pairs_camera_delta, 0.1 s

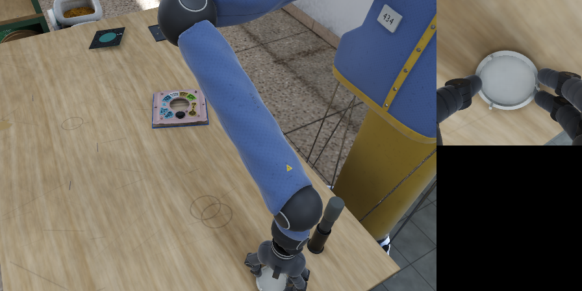R 146 346 897, 0 66 75, 93 28 -25, 65, tips 0 -45 177, 15 43 178, -15 43 178. Base. Camera 1696, 1 -66 -75

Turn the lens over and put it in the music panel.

position x=+0 y=+0 z=+2 grip=-1 thumb thumb_x=+0 thumb_y=-1 thumb_z=+0 index index_x=+0 index_y=+0 index_z=+1 middle middle_x=+0 middle_y=+0 middle_z=+1
